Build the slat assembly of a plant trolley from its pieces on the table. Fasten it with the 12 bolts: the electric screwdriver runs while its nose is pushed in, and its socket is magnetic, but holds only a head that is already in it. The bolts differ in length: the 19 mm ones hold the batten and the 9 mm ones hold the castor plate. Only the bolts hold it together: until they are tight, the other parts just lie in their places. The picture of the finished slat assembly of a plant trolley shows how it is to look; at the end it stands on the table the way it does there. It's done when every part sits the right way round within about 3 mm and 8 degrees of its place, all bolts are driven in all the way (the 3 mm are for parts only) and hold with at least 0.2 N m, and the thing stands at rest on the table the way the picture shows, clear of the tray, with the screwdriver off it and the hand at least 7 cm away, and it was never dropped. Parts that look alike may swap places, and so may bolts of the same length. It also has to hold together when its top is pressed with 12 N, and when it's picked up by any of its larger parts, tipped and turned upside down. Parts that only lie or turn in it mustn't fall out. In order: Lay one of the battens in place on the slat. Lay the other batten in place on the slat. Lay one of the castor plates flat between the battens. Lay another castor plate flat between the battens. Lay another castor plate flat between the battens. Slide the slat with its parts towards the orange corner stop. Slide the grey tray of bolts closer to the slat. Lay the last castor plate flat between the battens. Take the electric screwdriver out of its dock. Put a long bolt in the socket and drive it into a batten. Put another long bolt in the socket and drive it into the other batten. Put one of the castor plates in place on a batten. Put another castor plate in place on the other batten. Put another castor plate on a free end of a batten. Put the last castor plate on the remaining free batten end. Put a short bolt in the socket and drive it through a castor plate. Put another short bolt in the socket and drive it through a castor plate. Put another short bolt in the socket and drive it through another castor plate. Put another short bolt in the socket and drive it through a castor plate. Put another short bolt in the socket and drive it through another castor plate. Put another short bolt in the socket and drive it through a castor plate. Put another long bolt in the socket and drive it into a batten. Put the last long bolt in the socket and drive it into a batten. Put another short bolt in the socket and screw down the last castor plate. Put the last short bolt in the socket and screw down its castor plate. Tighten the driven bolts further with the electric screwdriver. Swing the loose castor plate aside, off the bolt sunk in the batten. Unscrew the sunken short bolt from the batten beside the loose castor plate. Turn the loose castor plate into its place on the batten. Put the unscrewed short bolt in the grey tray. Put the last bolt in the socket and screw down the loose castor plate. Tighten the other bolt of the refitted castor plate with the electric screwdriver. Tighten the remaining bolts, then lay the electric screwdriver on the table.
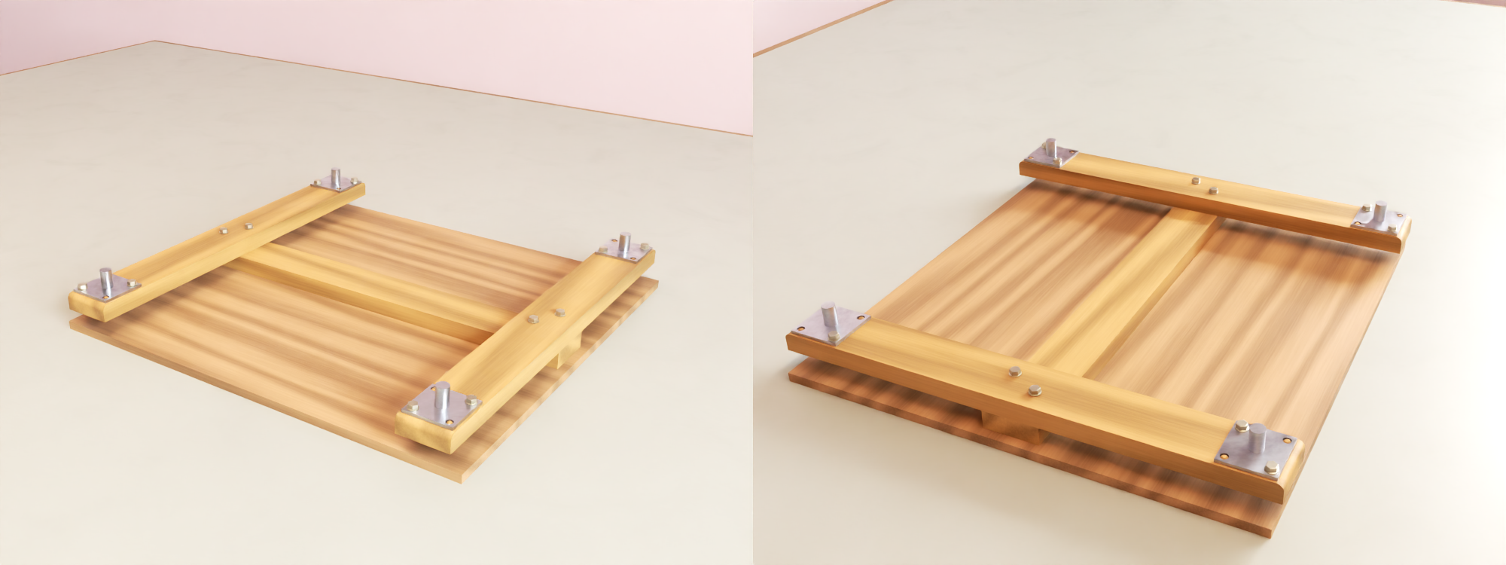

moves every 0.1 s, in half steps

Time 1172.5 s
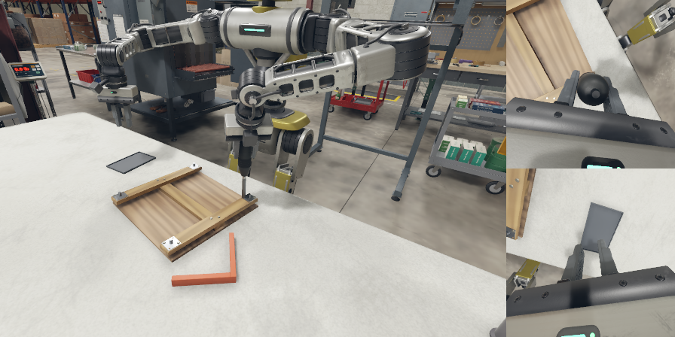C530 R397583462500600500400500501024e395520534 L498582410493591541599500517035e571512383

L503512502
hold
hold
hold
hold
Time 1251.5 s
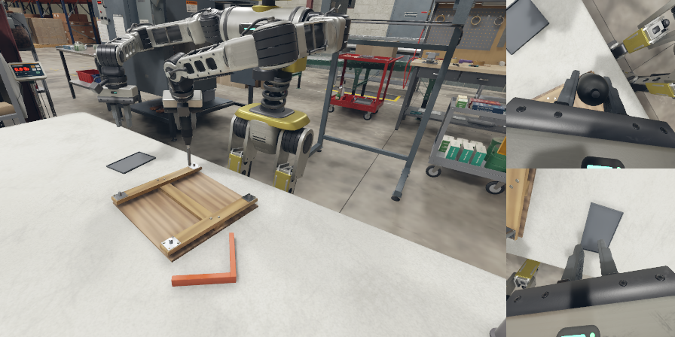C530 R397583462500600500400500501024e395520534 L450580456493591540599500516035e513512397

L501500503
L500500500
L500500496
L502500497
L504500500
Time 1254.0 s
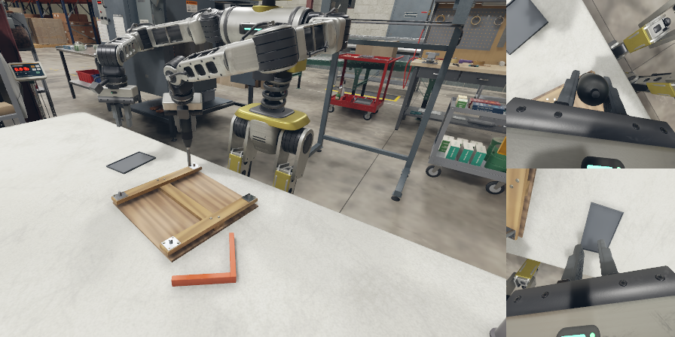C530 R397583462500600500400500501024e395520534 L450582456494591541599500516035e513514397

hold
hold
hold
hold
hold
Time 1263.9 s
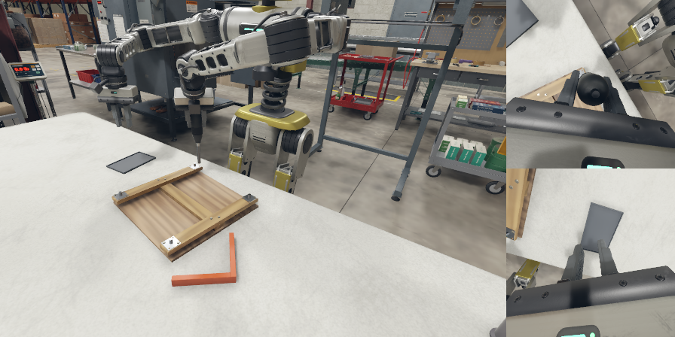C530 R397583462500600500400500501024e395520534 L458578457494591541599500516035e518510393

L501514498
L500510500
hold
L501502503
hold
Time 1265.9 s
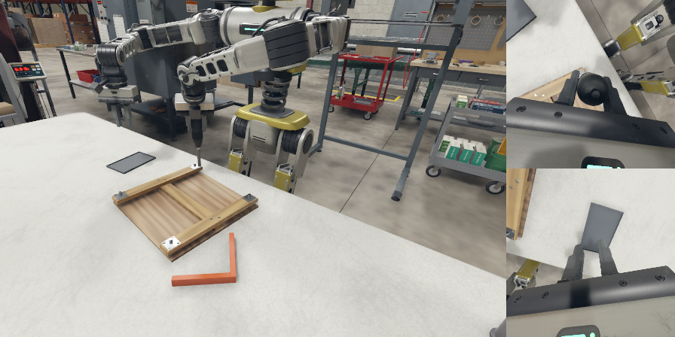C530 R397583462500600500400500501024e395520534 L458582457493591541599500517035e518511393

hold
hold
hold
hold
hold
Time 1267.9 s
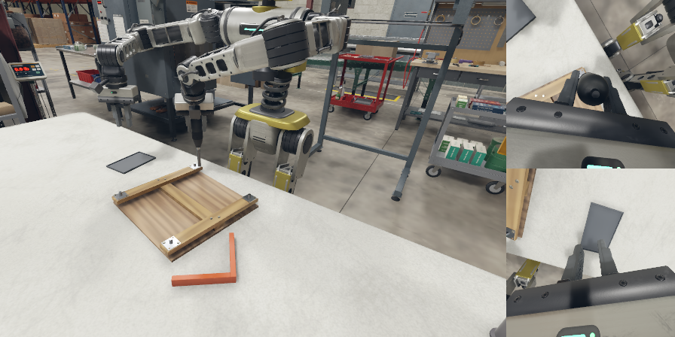C530 R397583462500600500400500501024e395520534 L458582457494591540599500516035e517511393

hold
hold
hold
hold
hold
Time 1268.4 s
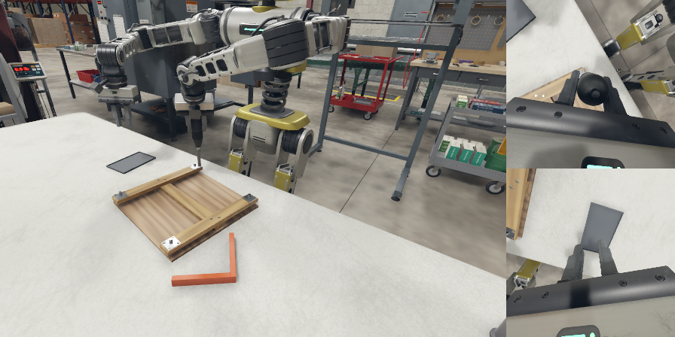C530 R397583462500600500400500501024e395520534 L458582457494591540599500516035e517511393

hold
hold
hold
hold
hold
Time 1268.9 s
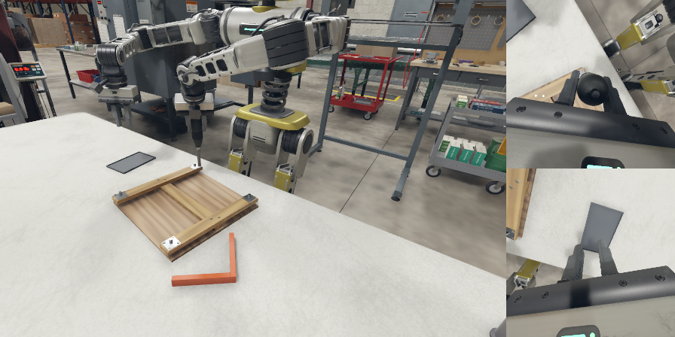C530 R397583462500600500400500501024e395520534 L458582457494591540599500516035e517511393

hold
hold
hold
hold
hold
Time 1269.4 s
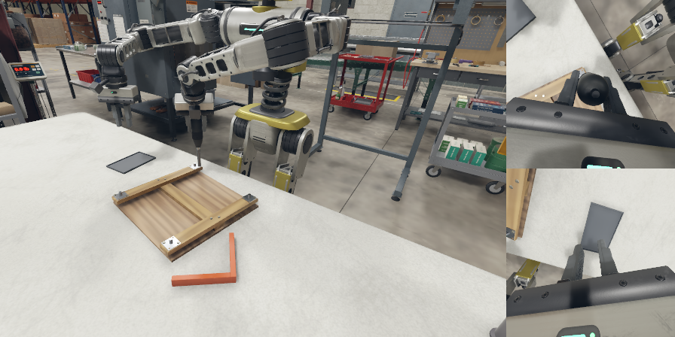C530 R397583462500600500400500501024e395520534 L458582457494591540599500516035e517511393

hold
hold
hold
hold
hold
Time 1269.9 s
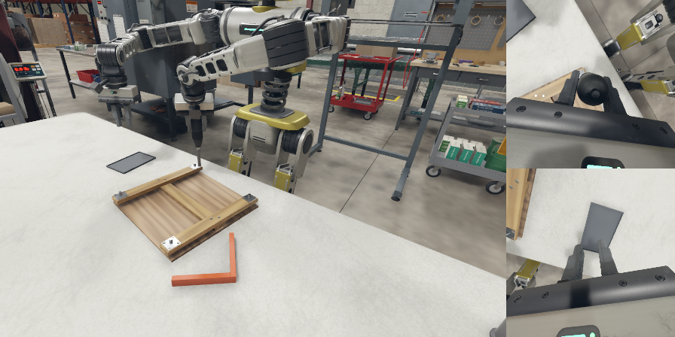C530 R397583462500600500400500501024e395520534 L458582457494591540599500516035e517511393

hold
hold
hold
hold
hold
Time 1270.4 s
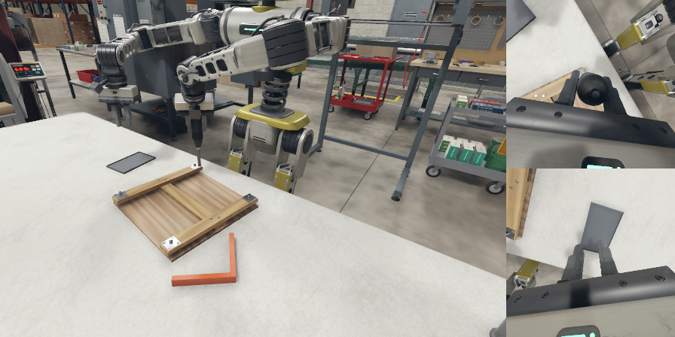C530 R397583462500600500400500501024e395520534 L458582457494591540599500516035e517511393

hold
hold
hold
hold
hold
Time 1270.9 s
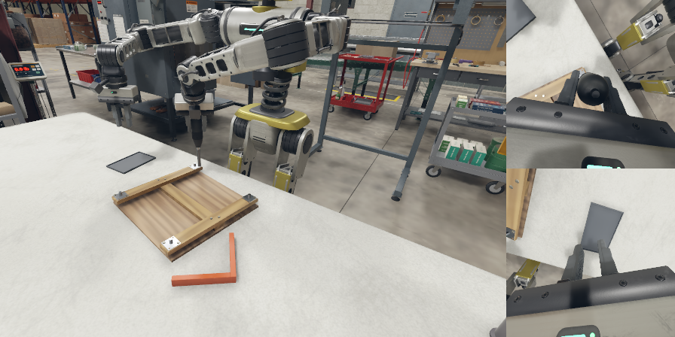C530 R397583462500600500400500501024e395520534 L458582457494591540599500516035e517511393

hold
hold
hold
hold
hold
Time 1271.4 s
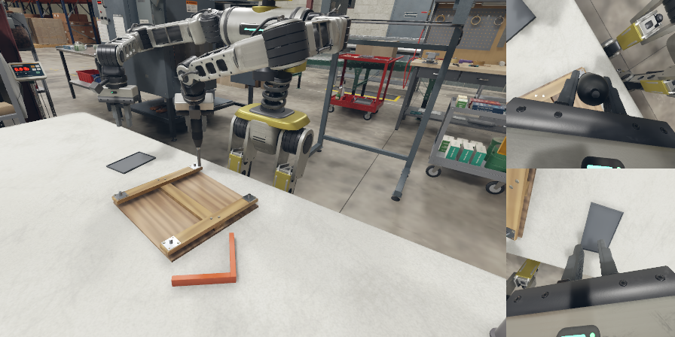C530 R397583462500600500400500501024e395520534 L458582457494591540599500516035e517511393

hold
hold
hold
hold
hold
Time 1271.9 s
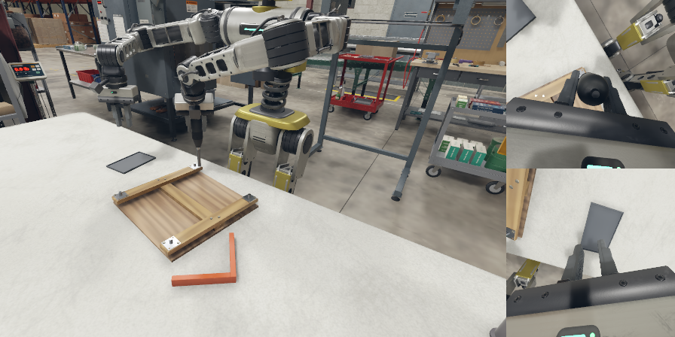C530 R397583462500600500400500501024e395520534 L458582457494591540599500516035e517511393

L500506500
L500498500
L507494497504500505500
L515496491510500514500
L526500481517500522500
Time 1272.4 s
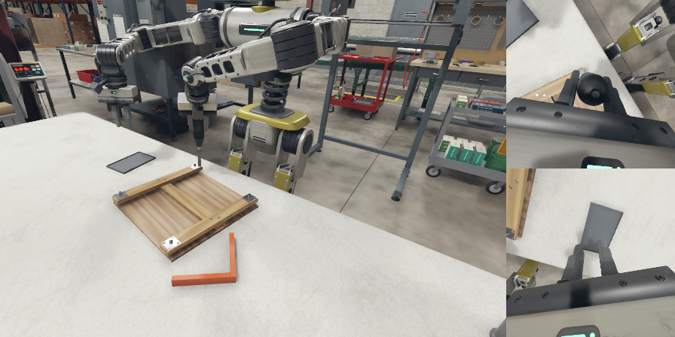C530 R397583462500600500400500501024e395520534 L461581455488589545599505516035e522512391

L532502475521500527500
L535504474522500530500
L534508476520500529500
L526506481516500524500
L517502487510500514500
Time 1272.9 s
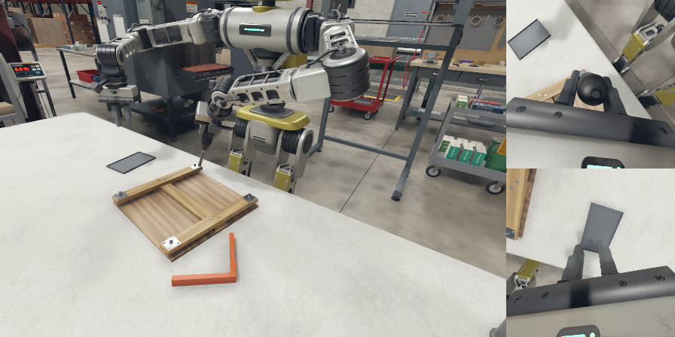C530 R397583462500600500400500501024e395520534 L469582449468574559595526519035e547522384

L507496493503502507500
L501488498501502503500e504490498
L500476500
L503464499
L509460494498498499500
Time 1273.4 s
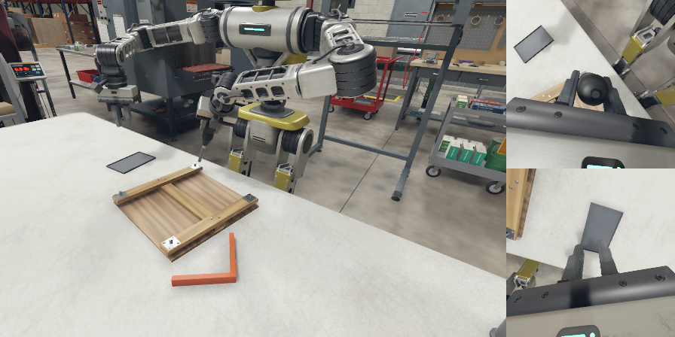C530 R397583462500600500400500501024e395520534 L469578449467573560594528519035e550521383

L516462482498498496500
L528470466495500492500
L543480446492502486500
L553490434489500484500e544466497
L558496425487500483500
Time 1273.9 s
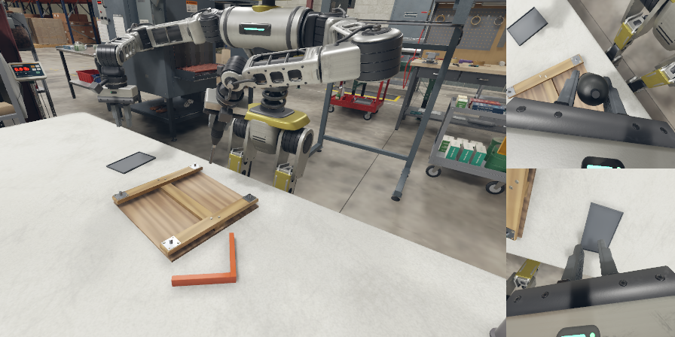C530 R397583462500600500400500501024e395520534 L480571436474580554597519518035e559513382

L563502421487500480500
L561504420487500480500
L559506424487500480500e536478503
L555506426487500480500
L546508437489500484500
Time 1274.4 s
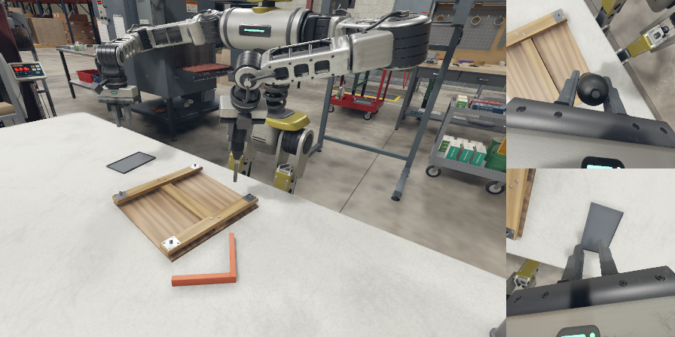C530 R397583462500600500400500501024e395520534 L495573416489589544599504516035e570508383

L536512454491500488500
L522514471
L510512487498502496500
L502508497
L500504500498500499500
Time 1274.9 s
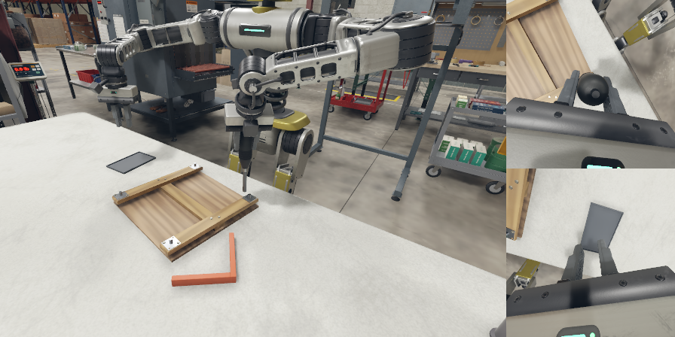C530 R397583462500600500400500501024e395520534 L499576410494591541599500515035e572508383

hold
hold
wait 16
L500500500
L501508498502500501500
L501514498
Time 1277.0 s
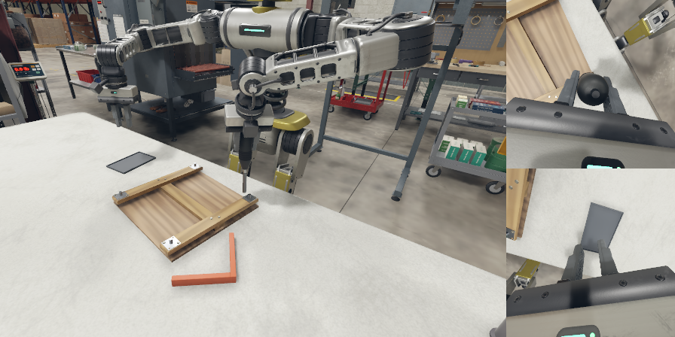C530 R397583462500600500400500501024e395520534 L499577410494591541599500516035e572508383

L501516498
L500512500e496500500
L500510500
L500506500
L499504502
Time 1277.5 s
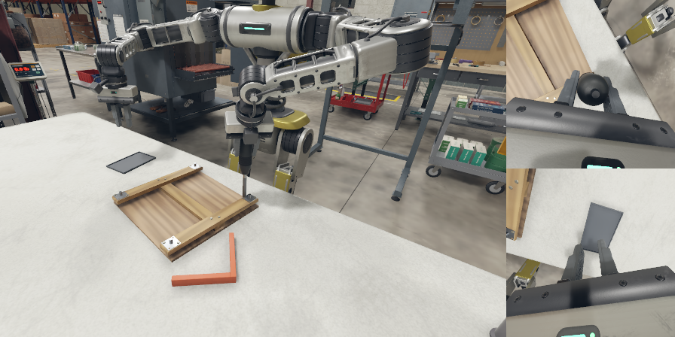C530 R397583462500600500400500501024e395519534 L499580410493591541599500516035e571509383

L499502502
L498502499
L500504496
L501504498
hold
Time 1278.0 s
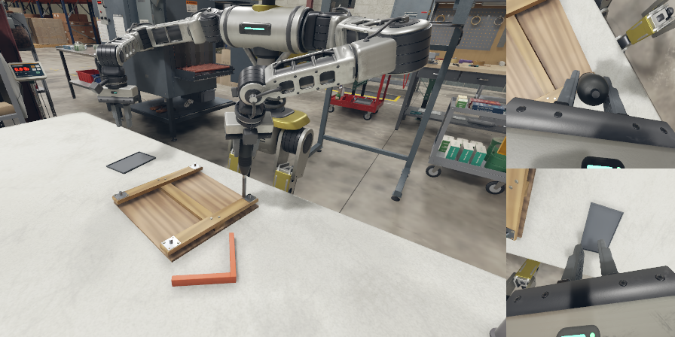C530 R397583462500600500400500501024e395519534 L499580410493591542599500516035e571509383

L499504502
hold
L500504500
L503502499
hold
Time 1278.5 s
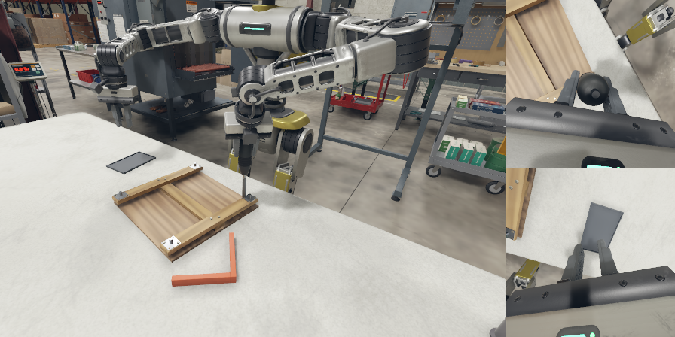C530 R397583462500600500400500501024e395519534 L498580410494591541599500516035e571509383

L502506501
L501510503
L502514501
L502516501
L502516501
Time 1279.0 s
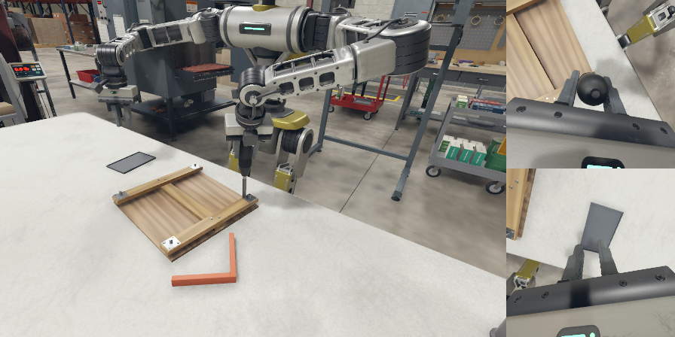C530 R397583462500600500400500501024e395519534 L499582410493591541599500516035e571510383

hold
hold
hold
hold
hold
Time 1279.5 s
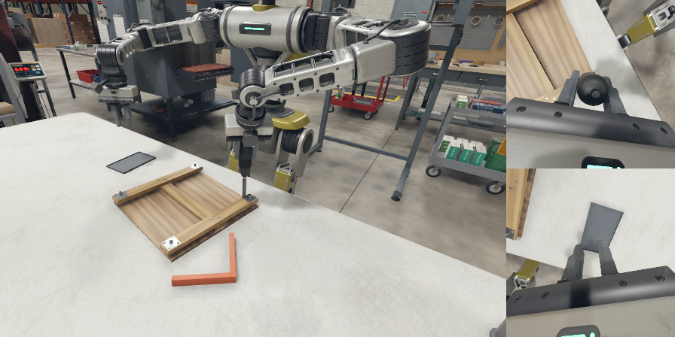C530 R397583462500600500400500501024e395519534 L499582410493591541599500516035e571510383

hold
hold
hold
hold
hold
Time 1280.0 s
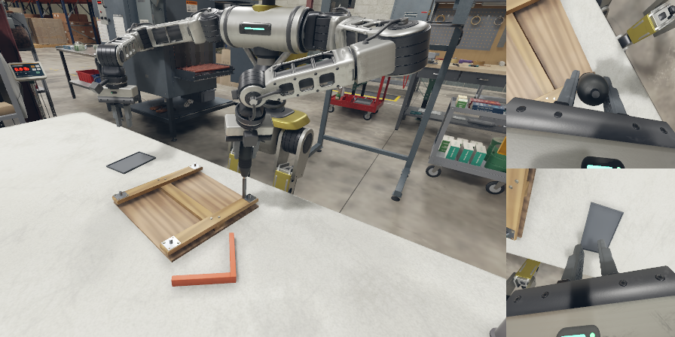C530 R397583462500600500400500501024e395519534 L499582410493591541599500516035e571510383

hold
hold
hold
hold
hold
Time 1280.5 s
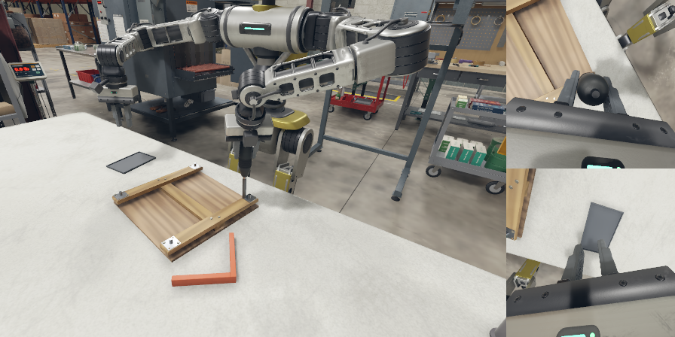C530 R397583462500600500400500501024e395519534 L499582410493591541599500516035e571510383

hold
hold
hold
hold
hold
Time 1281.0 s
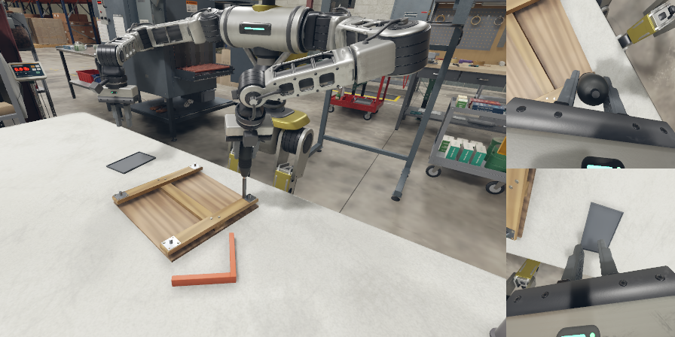C530 R397583462500600500400500501024e395519534 L499582410494591541599500516035e571510383

hold
hold
hold
hold
hold
